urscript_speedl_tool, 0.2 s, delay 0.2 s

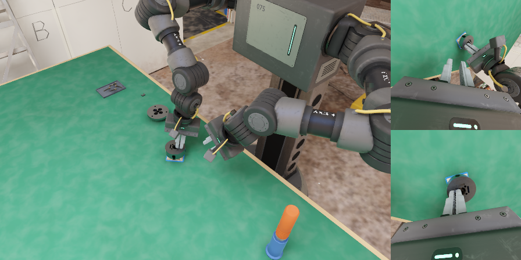R -55 767 698, -14 99 1, -99 -14 10, 3. L 43 650 586, -35 82 45, -51 -57 65, 19. Base. Camera 827, 0 71 71, 100 0 0

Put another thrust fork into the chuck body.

speedl(in_tool([0.000, -0.005, 0.005, 0.00, 0.00, 0.00]), a=5) # right
rq_move(254) # right
speedl(in_tool([0.000, 0.000, 0.000, 0.00, 0.00, 0.00]), a=5) # left
rq_move(212) # left
set_base([0.000, 0.000, 0.00])
